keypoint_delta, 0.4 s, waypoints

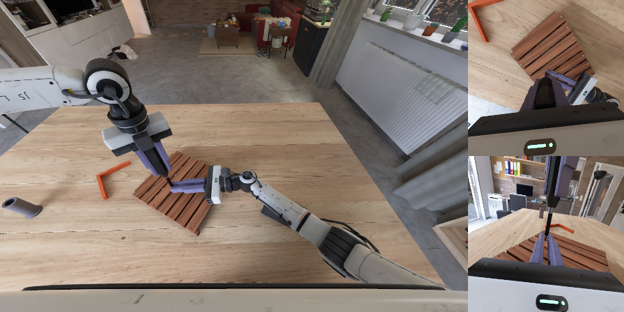R -208 496 272, -99 11 -3, -3 0 100, 10. L -219 385 274, 0 100 -1, 82 0 57, 29. Base. Head 0 50. Camera 578, 0 77 64, 100 0 0

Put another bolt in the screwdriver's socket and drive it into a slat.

R569449497501507499501510490 L483499487476500484524500517
